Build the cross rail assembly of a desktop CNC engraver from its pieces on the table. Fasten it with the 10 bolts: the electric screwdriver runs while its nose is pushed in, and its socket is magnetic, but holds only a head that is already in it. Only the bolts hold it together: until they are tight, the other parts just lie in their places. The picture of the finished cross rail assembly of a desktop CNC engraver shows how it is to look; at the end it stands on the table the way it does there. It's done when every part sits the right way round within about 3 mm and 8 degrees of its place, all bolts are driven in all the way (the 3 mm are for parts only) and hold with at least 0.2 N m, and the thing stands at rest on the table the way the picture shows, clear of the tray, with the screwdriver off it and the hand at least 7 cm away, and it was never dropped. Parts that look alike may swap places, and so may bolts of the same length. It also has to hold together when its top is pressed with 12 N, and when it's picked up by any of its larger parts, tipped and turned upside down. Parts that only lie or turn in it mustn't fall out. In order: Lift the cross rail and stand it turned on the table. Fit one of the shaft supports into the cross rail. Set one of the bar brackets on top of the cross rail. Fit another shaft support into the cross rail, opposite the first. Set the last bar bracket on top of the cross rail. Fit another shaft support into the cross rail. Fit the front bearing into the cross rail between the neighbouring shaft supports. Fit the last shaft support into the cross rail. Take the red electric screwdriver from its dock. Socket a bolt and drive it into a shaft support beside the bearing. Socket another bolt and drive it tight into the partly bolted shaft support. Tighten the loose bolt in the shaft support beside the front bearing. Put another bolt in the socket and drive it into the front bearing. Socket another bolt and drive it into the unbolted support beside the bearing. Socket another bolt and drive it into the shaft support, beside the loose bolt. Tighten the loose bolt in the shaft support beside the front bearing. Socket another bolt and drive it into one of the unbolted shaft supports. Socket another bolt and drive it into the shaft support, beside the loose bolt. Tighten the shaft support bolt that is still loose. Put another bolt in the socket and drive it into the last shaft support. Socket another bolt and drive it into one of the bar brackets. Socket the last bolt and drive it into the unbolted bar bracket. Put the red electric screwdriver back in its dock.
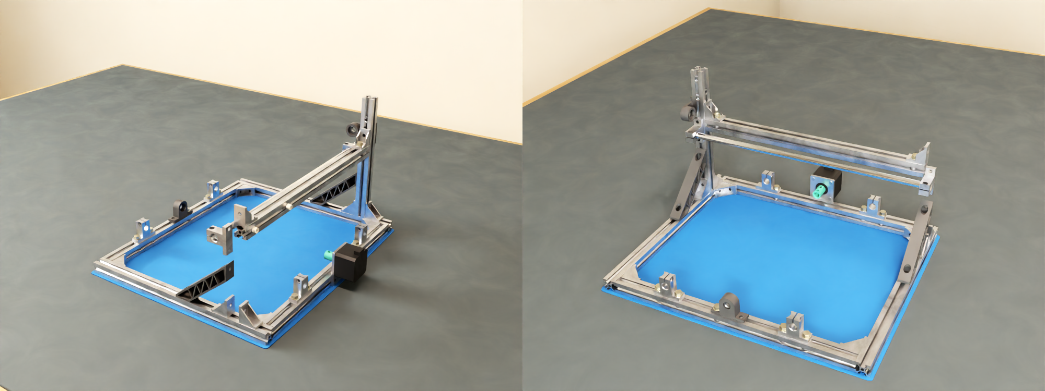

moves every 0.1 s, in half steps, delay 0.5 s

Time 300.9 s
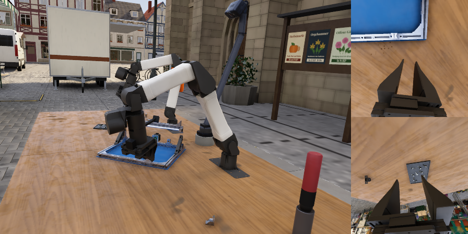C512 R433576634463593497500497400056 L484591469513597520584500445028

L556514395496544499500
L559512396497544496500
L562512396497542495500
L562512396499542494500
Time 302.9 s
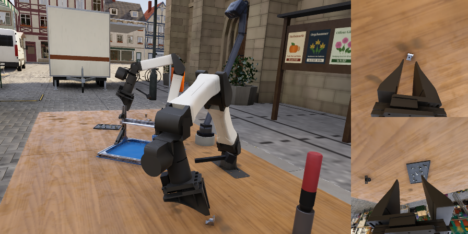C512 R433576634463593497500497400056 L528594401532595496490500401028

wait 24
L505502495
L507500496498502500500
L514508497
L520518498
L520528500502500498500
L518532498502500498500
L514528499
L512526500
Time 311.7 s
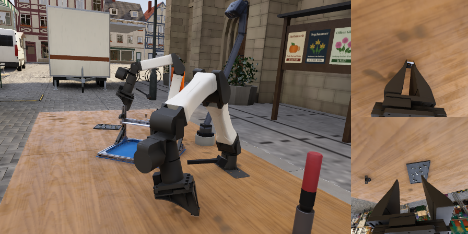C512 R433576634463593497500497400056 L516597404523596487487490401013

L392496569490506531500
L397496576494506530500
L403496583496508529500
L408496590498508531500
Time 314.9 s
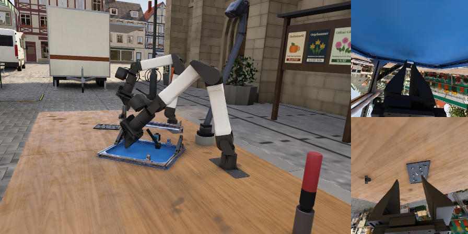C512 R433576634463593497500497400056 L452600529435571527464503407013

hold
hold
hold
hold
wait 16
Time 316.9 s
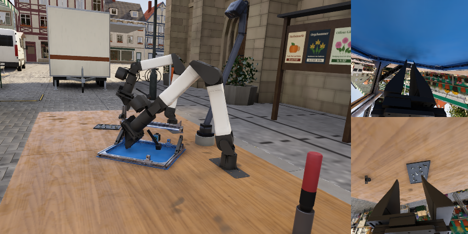C512 R433576634463593497500497400056 L452600530435570528464503407013

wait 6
L505512503500500498500
L504514501
L504516501
L505518503500498498500
L505518503
hold
hold
hold
L502508502
L500502502500500498521
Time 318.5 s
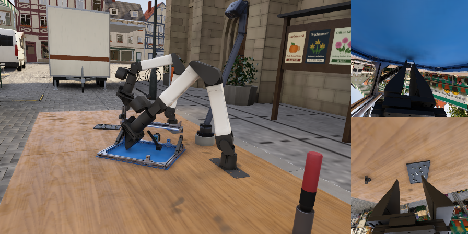C512 R433576634463593497500497400056 L452601530434570527465503407013

hold
L501500504
hold
hold
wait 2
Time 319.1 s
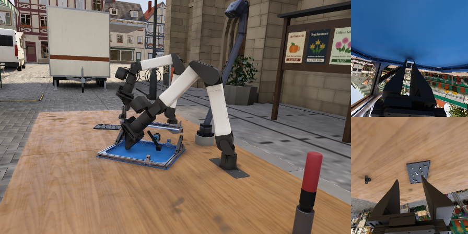C512 R433576634463593497500497400056 L452601530435570527464503407034

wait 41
R498500500 L498498502
R495498497500498500500 L502494502
R490496492502494502472 L506490501
R487492488504490501500 L511484494
R482488483508482500500 L516476489500500500500
R474482473510472500500 L522468485502498500500
R468478464514464499500 L524464479502494498500
R463478457515460501500 L517462464501490496500
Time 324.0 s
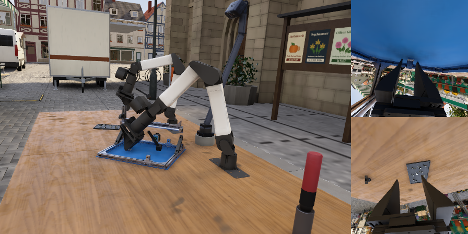C512 R432576633463593497501497400052 L452601530435571527464503407034

R461480451516458501500 L510464449501486496500
R464482444516458501500 L510468427501478494500
R467484437516456501500 L508466409498472492500
R470486435515456501500 L509464394498468492500
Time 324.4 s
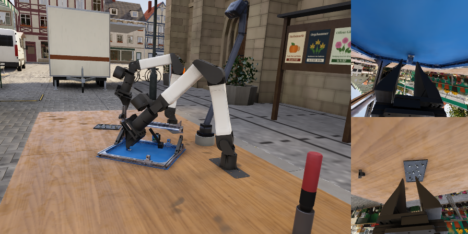C512 R429574629463593497514502401028 L454597528435571527466504406034

R472488432515456501500 L511464383498464492500
R474486432516458501500 L520466380498464490500
R476484429517458503500 L532468377498462488500
R477484427517456503500 L543468379498462488500
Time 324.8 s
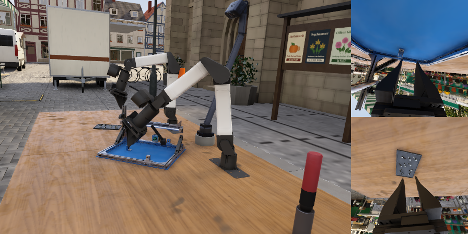C512 R423571620463593496538511408028 L457593517436574519476505403034

R481486424515456503500 L551468379500462488500
R484488420515456503500 L556470385500460488500
R488488419515456503500 L561470388502460487500
R491490416517456503500 L573468395502460487500
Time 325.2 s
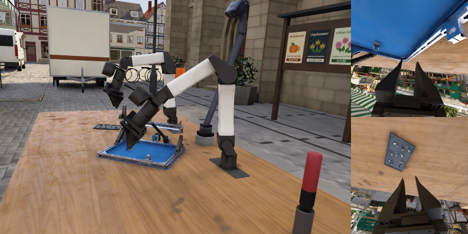C512 R418568608463593494559519421028 L461590497439579505496504400034

R493492416517458505500 L584468401502460487500
R499494414517458505500 L594466408503458487500
R505494413515456505500 L597466413503458487500
R509494413515456505500 L601468422503458487500
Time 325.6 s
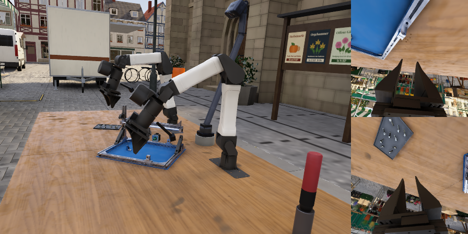C512 R415566595462592492576526440028 L470586477446584492519503402034

R513494412516456507500 L605470432505458487500
R519496411516456507500 L608470441505458487500
R524498409516458507500 L606468450506462489500
R528498409516458507500 L592470463504468489500
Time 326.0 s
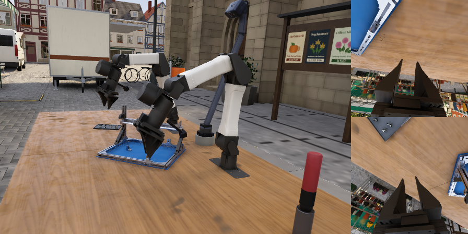C512 R415565580461592490587533463028 L485583461457589483542502409034

R530496406516456507500 L574474473502476491500
R536496407516456509500 L547482482501486494500
R543496408516456509500 L526488489
R549498408516458509500
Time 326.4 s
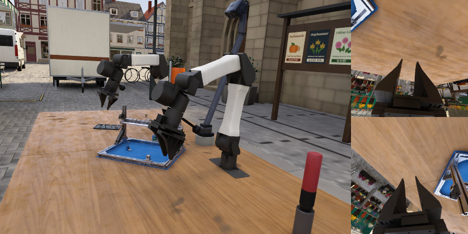C512 R418564565460591487592539489028 L503579451470593478562501422034

R553500408516458509500
R556508415518458509500 L503490495
R559522427522460506500
R555542448527462503500
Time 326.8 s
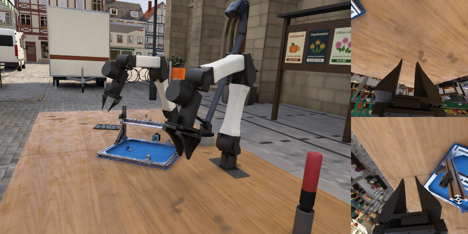C512 R424562549459590484589543515028 L513577448477595477570500429034

R550560465533466500500
R548568476536466499500
R549568482536468499500
R550568484535468499500
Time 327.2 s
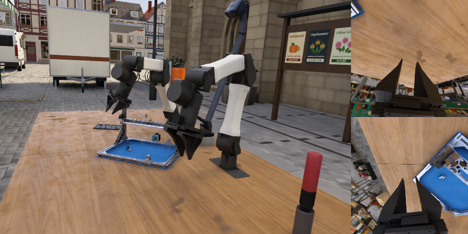C512 R433563535459589482580545539028 L513577448477595477570500429034

R551570488535468499500
R552574494536468499500
R553578501538468498500
R552576504538468498500
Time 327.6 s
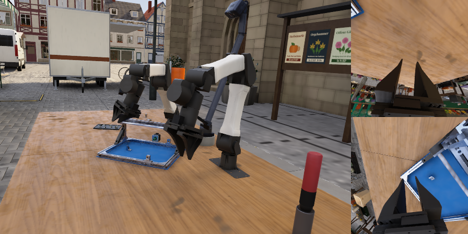C512 R441573530462592491571535562028 L513577448477595477570500429034

R549570509536470499500
R542560506533474500500
R532548506526480499500
R520536506520486500500
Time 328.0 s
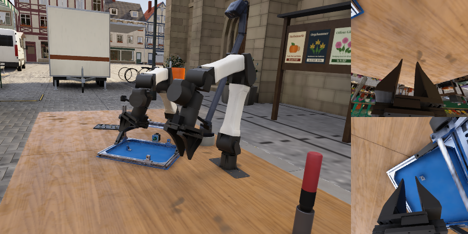C512 R450583527463593501558522578028 L513577448477595477570500429034

R509524506
hold
hold
hold
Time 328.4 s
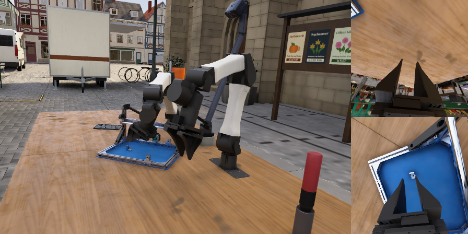C512 R457591527463593509547509588028 L513577448477595477570500429034

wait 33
R499510504
R493502504502498502500 L502494498
R486496503496498501500 L502496498500500500500
R485504505496496503500 L502498498
R480512510
R480524510498498502500
R480530510500498502500
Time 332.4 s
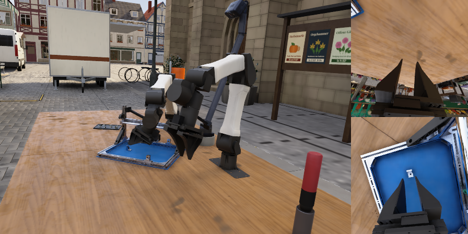C512 R458594527463592512543505590028 L513577448477595477570500429034

R485522507
R489510504
hold
R493506504500500500472
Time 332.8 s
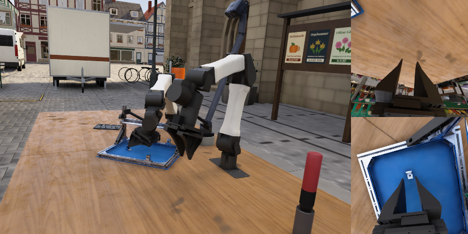C512 R456598529463592512542504591028 L513577448477595477570500429034

hold
hold
hold
hold
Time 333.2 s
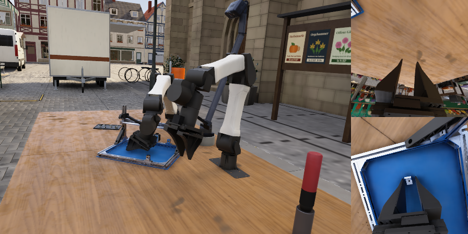C512 R455601529463592512541505591028 L513577448477595477570500429034

hold
hold
hold
hold
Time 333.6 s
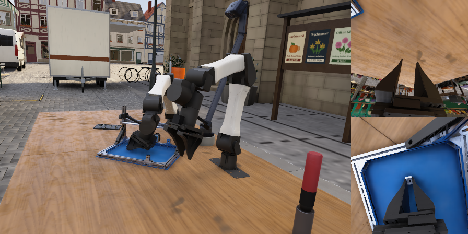C512 R455601530463592512541505591013 L513577448477595477570500429034

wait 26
R496502501
R495496497498500500500
R496484493
R496470491496498501500
R494458489492498502500
R490452492492498502500
R487442495490496502500
R483430495487494505500
R478416502485492505500
R474404513485492507500
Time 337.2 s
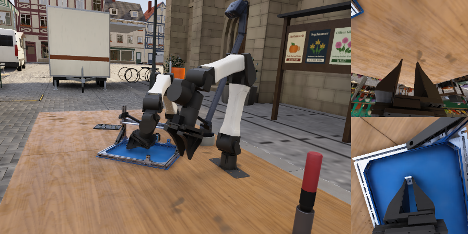C512 R454599529462592511541505591013 L513577448477595477570500429034

R473400530489492506500
R482406551495494505500
R490414573501496504500
R494424593509500502500
